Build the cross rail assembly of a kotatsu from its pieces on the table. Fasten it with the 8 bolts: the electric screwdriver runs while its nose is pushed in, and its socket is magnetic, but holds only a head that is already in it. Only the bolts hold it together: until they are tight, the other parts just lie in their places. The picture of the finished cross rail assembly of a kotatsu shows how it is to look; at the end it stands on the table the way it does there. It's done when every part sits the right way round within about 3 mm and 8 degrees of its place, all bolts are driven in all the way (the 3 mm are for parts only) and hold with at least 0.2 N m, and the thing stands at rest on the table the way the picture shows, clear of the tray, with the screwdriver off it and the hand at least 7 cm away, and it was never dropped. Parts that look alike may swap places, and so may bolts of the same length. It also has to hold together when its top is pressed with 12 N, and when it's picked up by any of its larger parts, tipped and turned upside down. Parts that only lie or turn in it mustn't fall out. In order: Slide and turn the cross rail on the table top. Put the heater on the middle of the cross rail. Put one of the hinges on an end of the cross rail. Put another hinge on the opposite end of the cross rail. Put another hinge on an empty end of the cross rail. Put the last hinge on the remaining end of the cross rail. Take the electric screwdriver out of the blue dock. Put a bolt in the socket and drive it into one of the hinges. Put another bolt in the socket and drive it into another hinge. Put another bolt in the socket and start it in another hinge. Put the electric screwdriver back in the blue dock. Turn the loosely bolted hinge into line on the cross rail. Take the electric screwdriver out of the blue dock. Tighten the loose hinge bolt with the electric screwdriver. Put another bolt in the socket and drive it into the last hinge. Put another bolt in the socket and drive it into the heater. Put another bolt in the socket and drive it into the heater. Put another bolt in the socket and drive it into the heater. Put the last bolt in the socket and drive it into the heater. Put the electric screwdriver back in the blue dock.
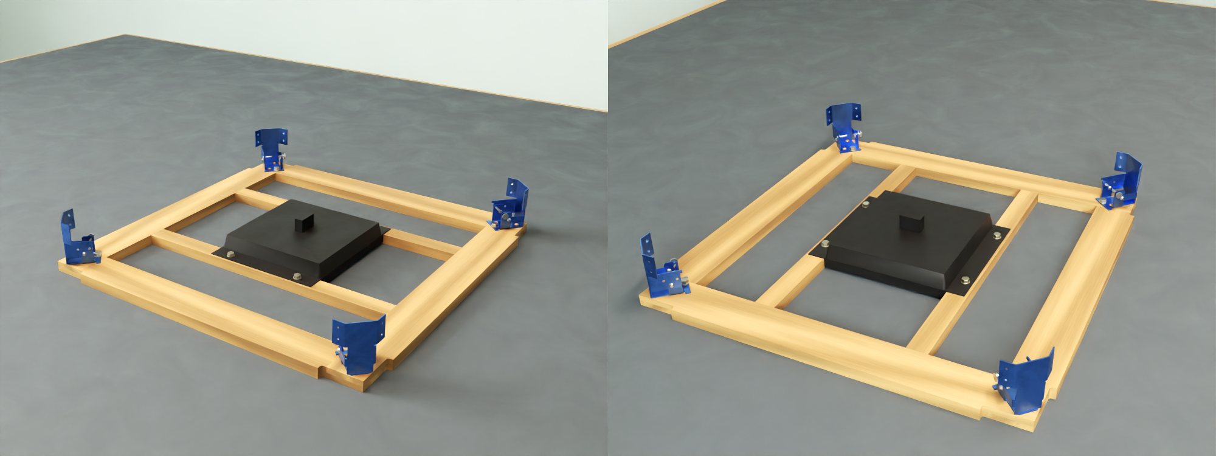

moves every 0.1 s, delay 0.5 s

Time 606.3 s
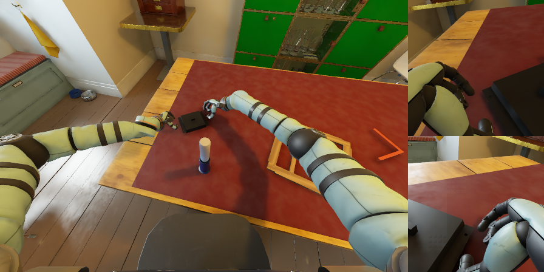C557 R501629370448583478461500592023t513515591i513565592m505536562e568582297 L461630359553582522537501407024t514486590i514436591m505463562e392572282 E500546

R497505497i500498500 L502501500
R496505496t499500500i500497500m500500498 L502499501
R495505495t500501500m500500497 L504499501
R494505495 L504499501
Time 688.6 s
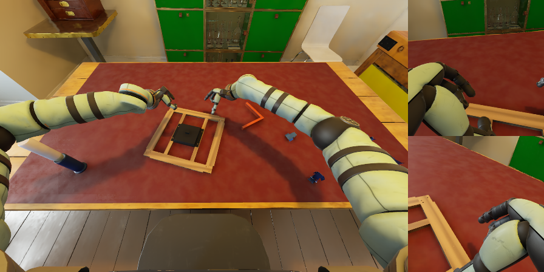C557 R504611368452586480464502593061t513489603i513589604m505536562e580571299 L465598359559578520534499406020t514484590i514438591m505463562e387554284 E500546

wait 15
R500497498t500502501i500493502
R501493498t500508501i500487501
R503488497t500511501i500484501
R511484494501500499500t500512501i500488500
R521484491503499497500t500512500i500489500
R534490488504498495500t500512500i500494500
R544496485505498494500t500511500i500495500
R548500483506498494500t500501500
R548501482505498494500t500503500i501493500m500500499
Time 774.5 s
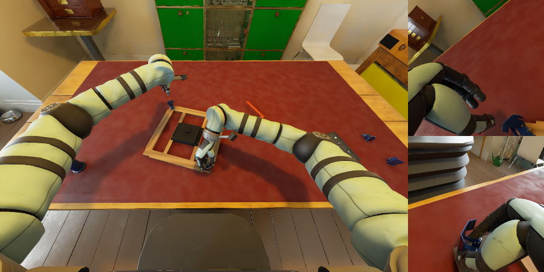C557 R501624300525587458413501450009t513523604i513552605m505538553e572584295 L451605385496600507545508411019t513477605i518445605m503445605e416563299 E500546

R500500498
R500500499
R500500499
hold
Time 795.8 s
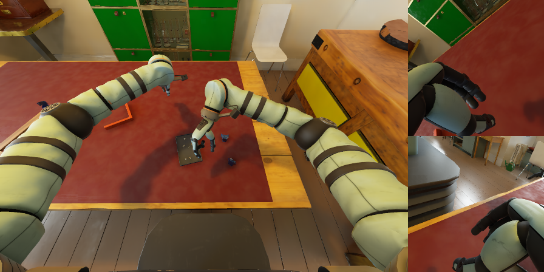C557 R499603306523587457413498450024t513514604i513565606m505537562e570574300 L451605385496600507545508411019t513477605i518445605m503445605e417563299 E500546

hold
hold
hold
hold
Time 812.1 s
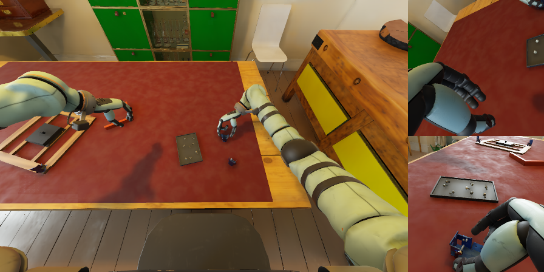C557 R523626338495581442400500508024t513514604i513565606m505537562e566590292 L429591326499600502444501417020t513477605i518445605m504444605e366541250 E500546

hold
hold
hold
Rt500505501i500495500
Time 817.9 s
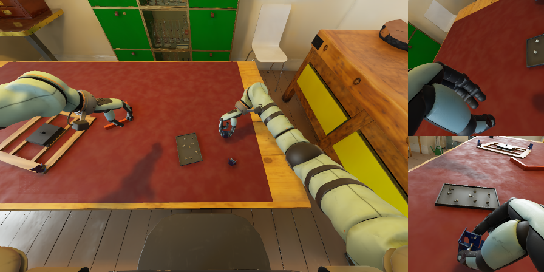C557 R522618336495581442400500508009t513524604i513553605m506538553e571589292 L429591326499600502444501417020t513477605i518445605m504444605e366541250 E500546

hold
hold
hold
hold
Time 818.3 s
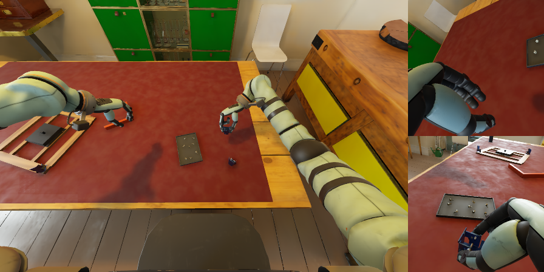C557 R522613336495581442400499508009t513524604i513553605m506538553e572588292 L429591326499600502444501417020t513477605i518445605m504444605e366541250 E500546

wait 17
B500501500
B500506500
B500513500
B500520500
B500526500
B500532500
B500539500
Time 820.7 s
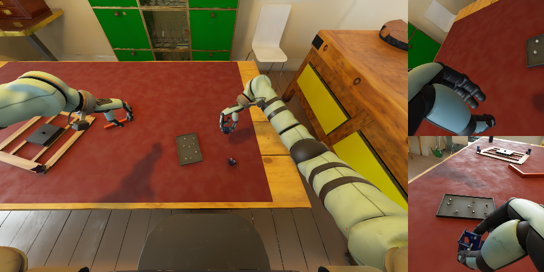C557 R522613336495581442400499508009t513524604i513553605m506538553e571588292 L429591326499600502444501417020t513477605i518445605m504444605e365541250 E500546

B500545500
B500549500
B500554500
B500558500
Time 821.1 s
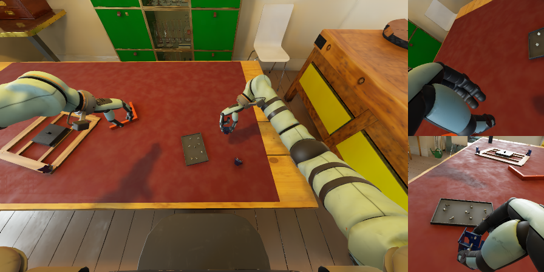C557 R522613336495581441400499508009t513524604i513553605m506538553e571588292 L429591326499600502444501417020t513477605i518445605m504444605e366541250 E500546

B501561501
B501565501
B500568500
B500569500
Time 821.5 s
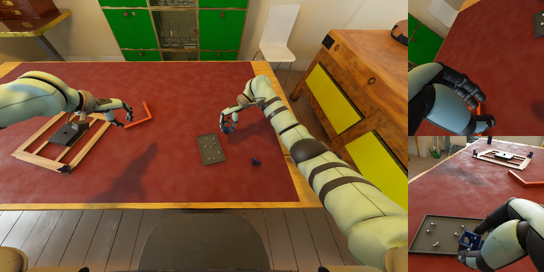C557 R522613336495581441400499508009t513524604i513553605m506538553e568588292 L429591326499600502444501417020t513477605i518445605m504444605e363541250 E500546

B500570500
B500570500
B500571500
B500570500
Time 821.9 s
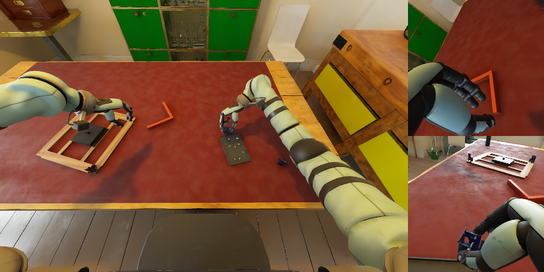C557 R522613336495581441400499508009t513524604i513553605m506538553e568588292 L429591326499600502444501417020t513477605i518445605m504444605e362541250 E500546

B500568500
B500566501
B500564501
B500560500
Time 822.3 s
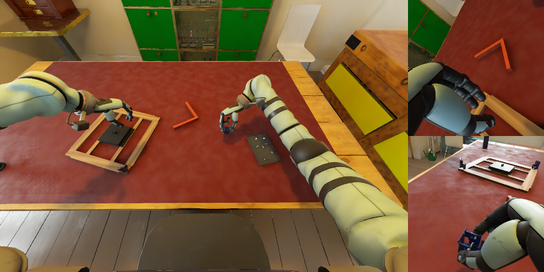C557 R522613336495581442400499508009t513524604i513553605m506538553e568588293 L429591326499600502444501417020t513477605i518445605m504444605e362541250 E500546

B501556500
B501552500
B500547500
B500542500
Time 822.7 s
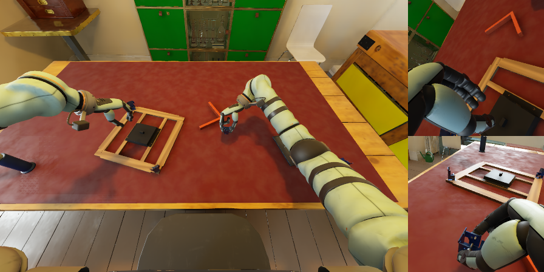C557 R522613336495581442400499508009t513524604i513553605m506538553e569588292 L429591326499600502444501417020t513477605i518445605m504444605e363541250 E500546

B500535500
B500529500
B500523500
B500517500
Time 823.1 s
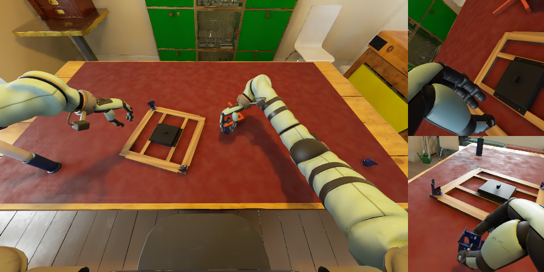C557 R522613336495581441400499508009t513524604i513553605m506538553e570588292 L430591326499600502444501417020t513477605i518445605m504444605e365541250 E500546

B500510500
hold
hold
hold
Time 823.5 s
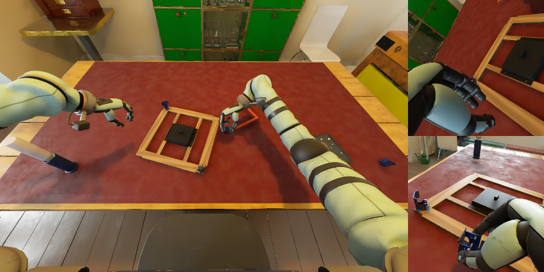C557 R523613336495581442400499508009t513524604i513553605m506538553e572588293 L430591326499600502444501417020t513477605i518445605m504444605e366541251 E500546

hold
hold
hold
hold
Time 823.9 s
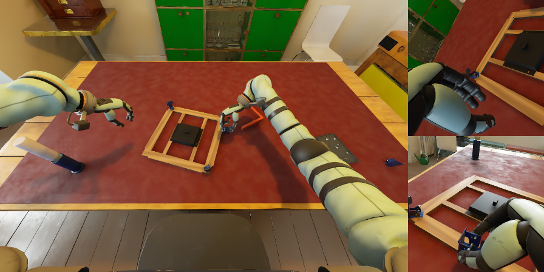C557 R523613336495581442400499508009t513524604i513553605m506538553e573588292 L430591326499600502444501417020t513477605i518445605m504444605e367541251 E500546

hold
hold
hold
hold
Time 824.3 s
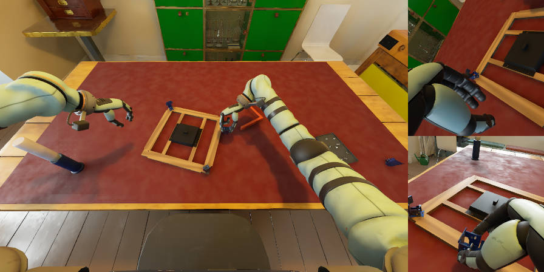C557 R522613336495581441400499508009t513524604i513553605m506538553e572588293 L429591326499600502444501417020t513477605i518445605m504444605e367541250 E500546

hold
hold
hold
hold
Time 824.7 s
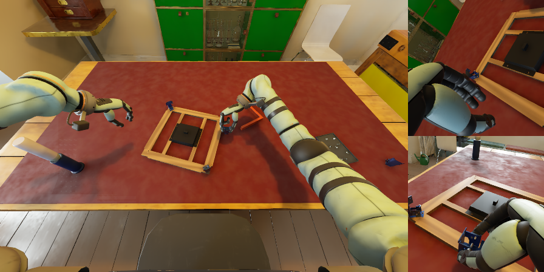C557 R522613336495581442400499508009t513524604i513553605m506538553e572588293 L429591326499600502444501417020t513477605i518445605m504444605e366541250 E500546

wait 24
R501498499501500500500
R501498501504502498500
R500498504508504495500
R499498507513507491500
R498498510518510488500
R498498511521511487500
R498498512521511486500
R498499512521511486500
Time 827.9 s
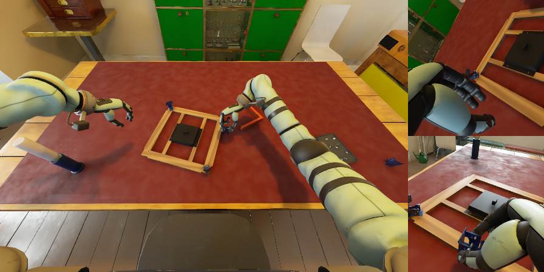C557 R522613337495584445401501510009t513524604i513553605m506538553e573589292 L429591326499600502444501417020t513477605i518445605m504444605e366541250 E500546

R498500511521510487500e496509494
R498500512521510487500
R497500512521511486500
R497500511521511486500
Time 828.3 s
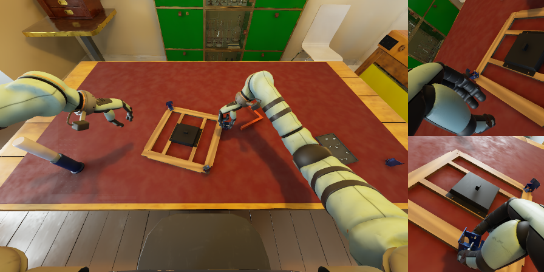C557 R521612342506595470405514527009t513524604i513553605m506538553e575591289 L429591326499600502444501417020t513477605i518445605m504444605e366541250 E500546

R498499512521511487500
R498499512521511486500
R497501512521511486500
R497501512521510486500
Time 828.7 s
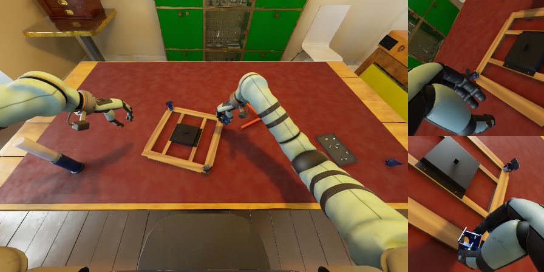C557 R519613347523597499415521548009t513524604i513553605m506538553e574595287 L429591327499600502444501417020t513477605i518445605m504444605e366541250 E500546

R497502512521510486500
R498506512520511486500
R498510511519510487500
R499516508514507491500
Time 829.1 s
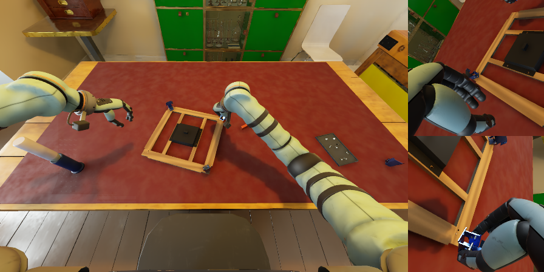C557 R518613353544586523429518568009t513524604i513553605m506538553e570596287 L429591327499600502444501417020t513477605i518445605m504444605e366541250 E500546

R500521504509504494500
R501519501
R500514500
R500507499
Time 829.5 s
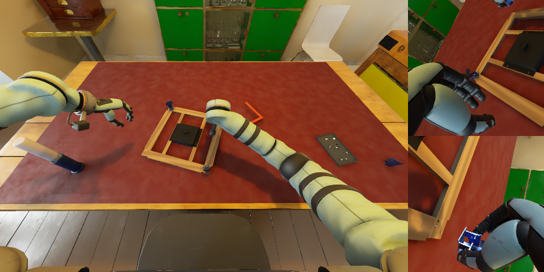C557 R516615358565566538444507583009t513524604i513553605m506538553e563598287 L429591327499600502444501417020t513477605i518445605m504444605e367541251 E500546

R501501499
hold
hold
hold
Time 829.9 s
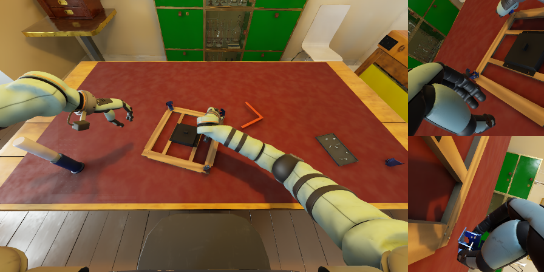C557 R515624360572556541449502586009t513524604i513553605m506538553e560599286 L429591327499600502444501417020t513477605i518445605m504444605e367541250 E500546

hold
hold
hold
hold
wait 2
